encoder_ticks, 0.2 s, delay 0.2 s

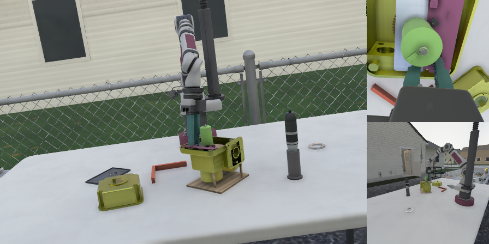R joints -1 36 88 -24 57 -61, 481 -22 907, 12 -12 -99, 77 -62 17, 17. Camera 1689 -28 1258, -97 -2 -23, 2 99 -14
2039,2453,3048,1773,2701,1359,17

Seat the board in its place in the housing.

2039,2453,3049,1773,2701,1359,0
